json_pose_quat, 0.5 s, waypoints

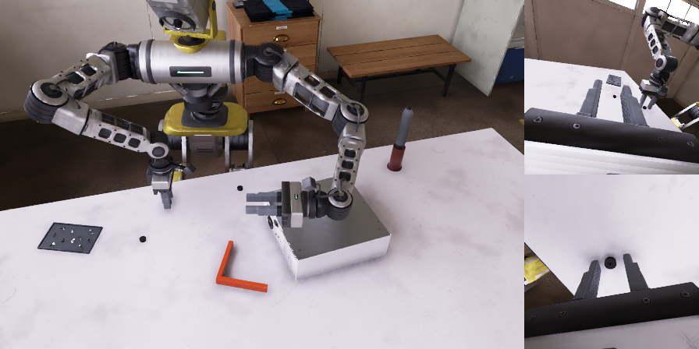R 287 -80 777, -1 0 -100, 100 4 -1, 36. L 501 179 970, -1 -100 0, -100 1 0, 30. Base. Camera 1261 210 1710, -76 0 -65, -1 100 0
{"right": {"position": [0.287, -0.080, 0.777], "rotation": [0.003, -0.693, -0.721, 0.002], "gripper": 0.036}, "left": {"position": [0.501, 0.179, 0.970], "rotation": [0.501, 0.499, -0.503, 0.497], "gripper": 0.030}, "base": [0.000, 0.000, 0.000]}

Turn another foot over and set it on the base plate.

{"right": {"rotation": [0.003, -0.689, -0.724, 0.002], "gripper": 0.009}, "base": [0.000, 0.000, 0.001]}
